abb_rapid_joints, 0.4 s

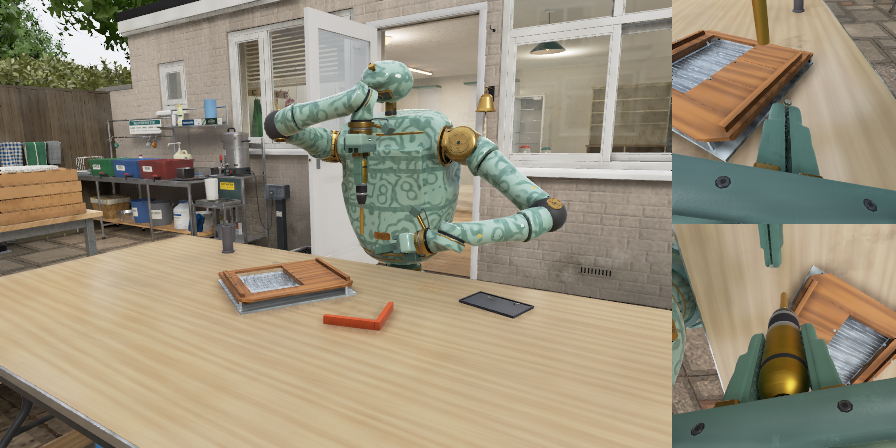R joints 113 0 -78 94 -121 126 132, 391 69 1060, 0 0 -100, 98 17 0, 30. L joints 24 57 -38 116 138 -58 100, 377 119 868, -1 -96 -28, -96 8 -25, 2. Torso joints 261. Base. Camera 1456 730 1182, -80 -56 -19, -57 82 -2
T_ROB_R: MoveAbsJ [113.0,0.2,-78.5,93.9,-121.4,125.6,132.0], vmax, fine, tool0;
T_ROB_R: g_MoveTo 30.2;
T_ROB_L: MoveAbsJ [23.5,56.8,-37.7,116.1,137.7,-57.8,100.4], vmax, fine, tool0;
T_ROB_L: g_MoveTo 1.7;
Set_torso [261.1];
Set_base [0.0,0.0,0.0];

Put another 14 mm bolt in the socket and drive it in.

T_ROB_R: MoveAbsJ [111.8,-2.3,-78.2,94.5,-122.3,125.0,135.3], vmax, fine, tool0;
T_ROB_R: g_MoveTo 17.6;
T_ROB_L: MoveAbsJ [23.6,51.4,-40.0,114.6,141.5,-54.4,108.4], vmax, fine, tool0;
T_ROB_L: g_MoveTo 0.0;
Set_torso [258.8];
Set_base [-0.1,-0.2,0.0];
